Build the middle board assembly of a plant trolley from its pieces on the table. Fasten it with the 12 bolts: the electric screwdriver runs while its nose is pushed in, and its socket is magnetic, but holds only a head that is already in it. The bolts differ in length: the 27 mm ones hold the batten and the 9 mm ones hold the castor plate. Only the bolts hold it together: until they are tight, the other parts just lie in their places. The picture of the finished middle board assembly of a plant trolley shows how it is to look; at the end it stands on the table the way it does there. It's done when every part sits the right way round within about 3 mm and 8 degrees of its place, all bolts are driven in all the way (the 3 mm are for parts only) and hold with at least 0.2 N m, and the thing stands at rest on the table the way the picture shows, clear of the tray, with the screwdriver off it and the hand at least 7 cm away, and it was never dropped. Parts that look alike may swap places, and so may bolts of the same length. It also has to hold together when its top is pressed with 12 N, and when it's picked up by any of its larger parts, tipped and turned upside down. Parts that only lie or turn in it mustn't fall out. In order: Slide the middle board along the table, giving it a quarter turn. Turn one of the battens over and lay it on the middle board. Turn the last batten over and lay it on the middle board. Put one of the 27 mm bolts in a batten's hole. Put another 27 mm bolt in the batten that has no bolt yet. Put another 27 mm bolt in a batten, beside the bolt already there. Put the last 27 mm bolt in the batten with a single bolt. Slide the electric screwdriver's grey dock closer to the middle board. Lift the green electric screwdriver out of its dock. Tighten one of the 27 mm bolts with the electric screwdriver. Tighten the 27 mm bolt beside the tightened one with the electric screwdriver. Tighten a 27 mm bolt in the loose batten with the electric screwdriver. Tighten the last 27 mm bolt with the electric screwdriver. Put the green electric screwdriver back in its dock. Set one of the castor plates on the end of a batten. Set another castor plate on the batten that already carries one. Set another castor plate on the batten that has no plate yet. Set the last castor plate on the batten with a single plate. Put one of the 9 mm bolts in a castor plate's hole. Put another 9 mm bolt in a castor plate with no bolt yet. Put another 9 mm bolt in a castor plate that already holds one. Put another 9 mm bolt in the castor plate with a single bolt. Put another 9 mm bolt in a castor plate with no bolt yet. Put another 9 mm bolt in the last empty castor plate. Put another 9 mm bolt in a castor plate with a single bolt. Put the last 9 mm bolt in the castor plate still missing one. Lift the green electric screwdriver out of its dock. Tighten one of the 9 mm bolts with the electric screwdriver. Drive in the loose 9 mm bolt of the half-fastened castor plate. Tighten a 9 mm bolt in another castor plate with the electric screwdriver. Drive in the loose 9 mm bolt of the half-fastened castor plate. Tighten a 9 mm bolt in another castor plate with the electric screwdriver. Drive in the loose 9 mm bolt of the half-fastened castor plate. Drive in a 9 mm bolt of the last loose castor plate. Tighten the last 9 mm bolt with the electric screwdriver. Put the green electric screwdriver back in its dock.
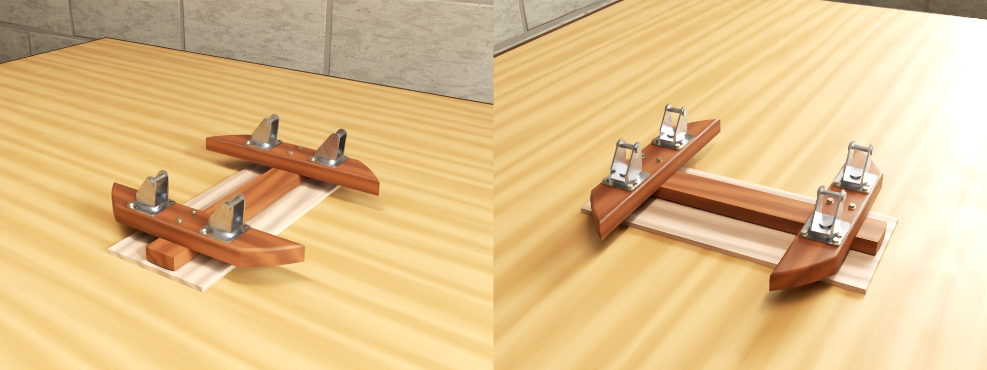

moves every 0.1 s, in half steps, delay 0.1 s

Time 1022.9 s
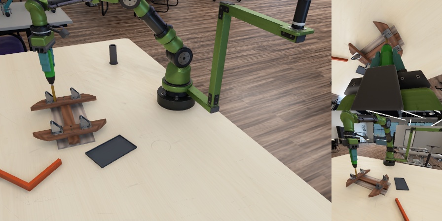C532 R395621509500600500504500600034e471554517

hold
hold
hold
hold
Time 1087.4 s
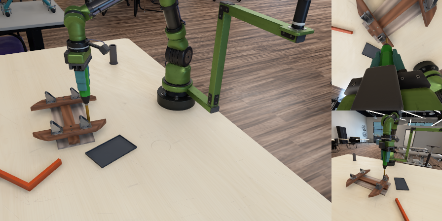C532 R435621475501600500504500600034e499542513

hold
hold
hold
hold
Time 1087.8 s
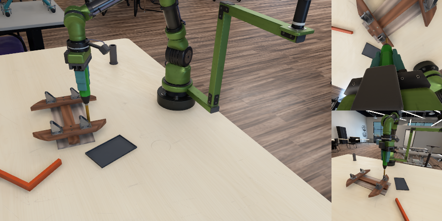C532 R435621475501600500504500600034e499542513

hold
hold
hold
hold
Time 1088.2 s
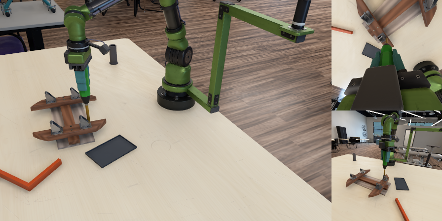C532 R435621475501600500504500600034e499542513

hold
hold
hold
hold
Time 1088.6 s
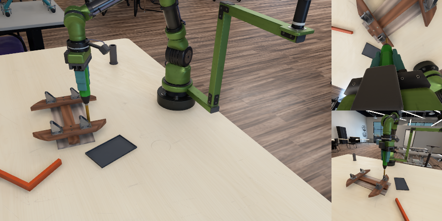C532 R435621475501600500504500600034e499542513

hold
hold
hold
hold
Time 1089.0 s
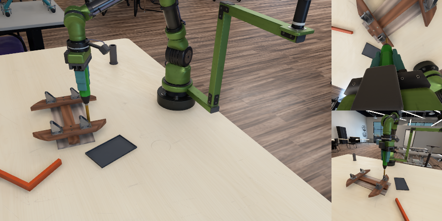C532 R435621475501600500504500600034e499542513

hold
hold
hold
hold
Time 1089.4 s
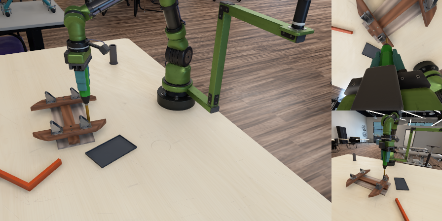C532 R435621475501600500504500600034e499542513

hold
hold
hold
hold
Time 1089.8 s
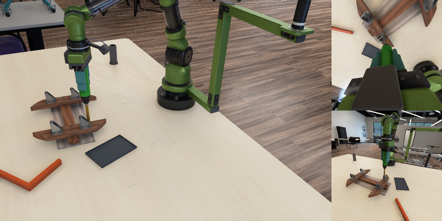C532 R435621475501600500504500600034e499542513

hold
hold
hold
hold
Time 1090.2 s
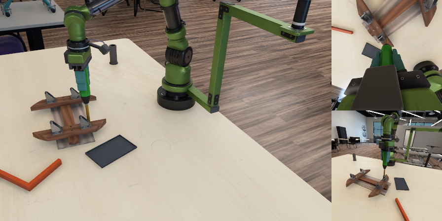C532 R435621475501600500504500600034e499542513

hold
hold
hold
hold
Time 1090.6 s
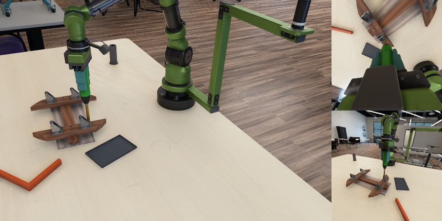C532 R435621475501600500504500600034e499542513

hold
hold
hold
hold
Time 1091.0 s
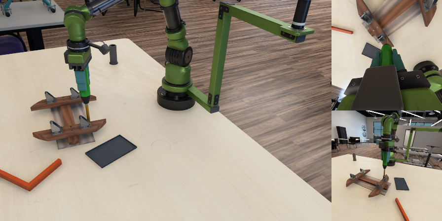C532 R435621475501600500504500600034e499542513

hold
hold
hold
hold
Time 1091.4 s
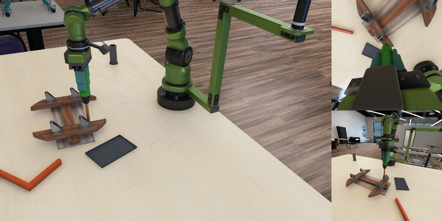C532 R435621475501600500504500600034e499542513

hold
hold
hold
hold
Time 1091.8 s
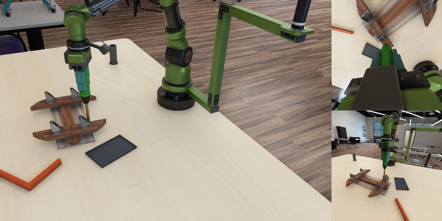C532 R435621475501600500504500600034e499542513

hold
hold
hold
hold
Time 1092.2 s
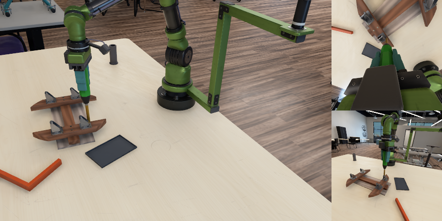C532 R435621475501600500504500600034e499542513

hold
hold
hold
hold
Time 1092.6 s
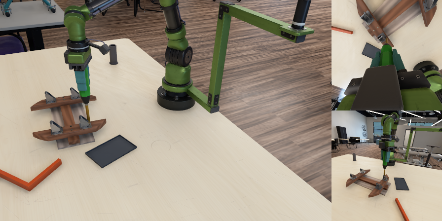C532 R435621475501600500504500600034e499542513

hold
R500502500
R499498504498500499500
R492498515490500494500
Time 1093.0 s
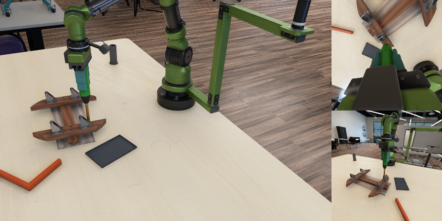C532 R435620475501600499504501600034e499542513

R485502526481500488500
R482506532476500485500
R481508534476500485500
R481510534476500485500
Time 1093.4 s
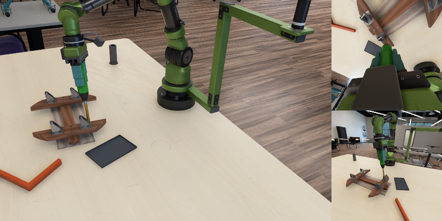C532 R432620480510598484504516599034e496542516

R479510532478500486500
R481512531478500486500
R481510528479500487500
R485492524487500491500
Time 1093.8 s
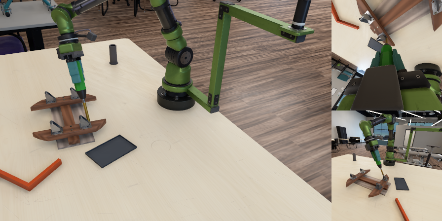C532 R427623487522591465507535594034e488544518

R488468519
R491456519
R489456525505502504500
R483466544514502512500
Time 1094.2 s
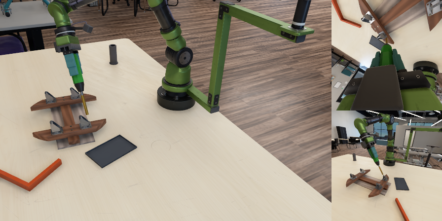C532 R425617492524590462508537593034e486544520

R477476565523500520500
R474486584533500523500
R473490594540500524500
R480500583538500520500
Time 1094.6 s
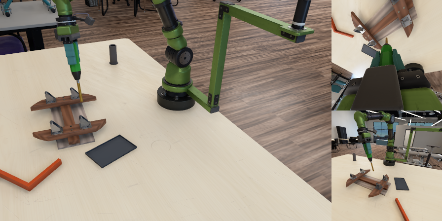C532 R420612507509598481504518598033e490542523

R488514562529500512500
R494518534516500506500
R497516513506500502500
hold
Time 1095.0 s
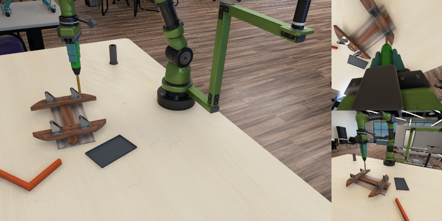C532 R417615519501600499503501600034e493541524

R500502500
hold
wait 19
R500500500
R501502498502500501500
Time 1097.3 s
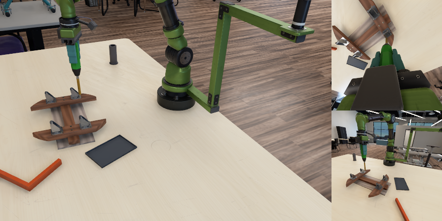C532 R417616519501600499503501600034e493541523

R501506498
R501506498
R501504498
R501502498
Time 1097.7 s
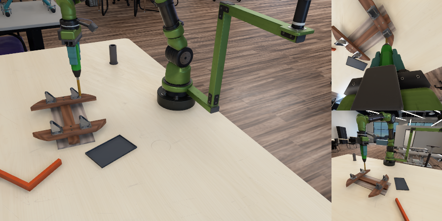C532 R418618519500600500503500600034e493541523

R502502501
R500500503
R497500503
R497502500
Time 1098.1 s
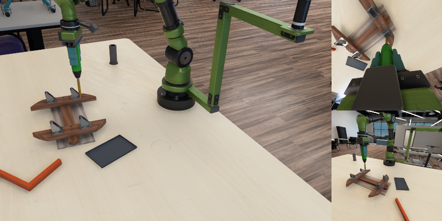C532 R418618519500600500503500600034e493541523

R498502499
R500502497
hold
R501502498
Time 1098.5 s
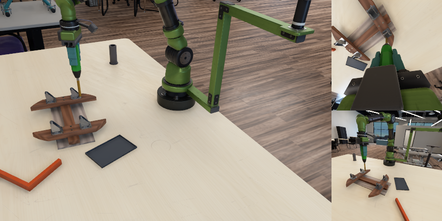C532 R417618519500600500503500600034e492541523

R501504498
R500506500
R500508500
hold
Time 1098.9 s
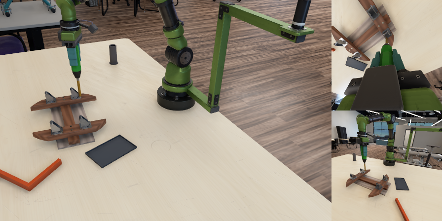C532 R417618518500600500503500600034e492541523

R500508500
hold
R500510500
R500514500
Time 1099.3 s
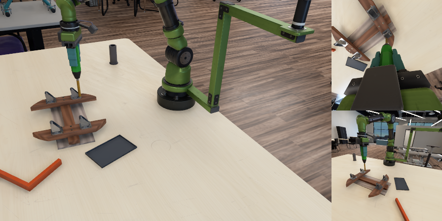C532 R417619518500600500503500600033e492541523

R500514500
hold
hold
hold
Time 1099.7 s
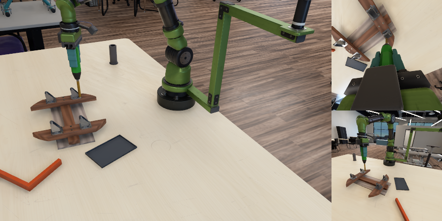C532 R417620518500600500503500600034e492541523

hold
hold
R500510500
hold
